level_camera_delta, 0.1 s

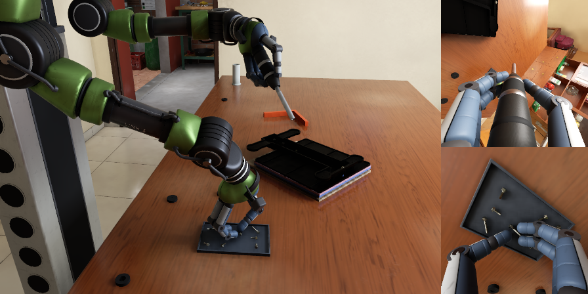R 25 506 640, -6 100 -4, -83 -7 -55, 8, tips 0 -13 129, 12 12 130, -12 12 130. L 117 219 850, 37 67 -64, 48 -73 -49, 20, tips 0 19 145, 12 -18 146, -12 -19 146. Base. Camera 511, -1 42 91, 100 2 0

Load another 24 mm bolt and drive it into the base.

R500502500500500500492t500505497i500496498m500496498 L500499500500500500485t500468483i500522491m500525488 B500500500
